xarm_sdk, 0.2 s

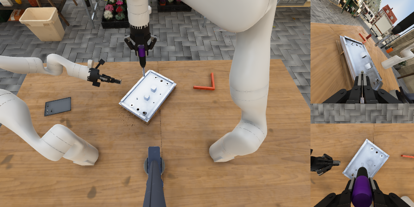R 443 45 328, 2 1 -100, 0 -100 -1, 31. L 436 201 124, -8 -93 -37, -66 -23 72, 2. Camera -94 -2 808, 49 -1 -87, -2 -100 0
right.set_servo_cartesian([443.3, 45.4, 327.7, -179.5, -0.9, 0.1])
right.set_gripper_position(305)
left.set_servo_cartesian([435.6, 201.3, 124.4, 116.9, -36.2, -21.5])
left.set_gripper_position(15)

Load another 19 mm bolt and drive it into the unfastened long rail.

right.set_servo_cartesian([443.3, 45.5, 328.5, -179.5, -0.9, 0.1])
right.set_gripper_position(5)
left.set_servo_cartesian([440.0, 172.6, 128.3, 117.4, -52.3, -27.3])
left.set_gripper_position(0)
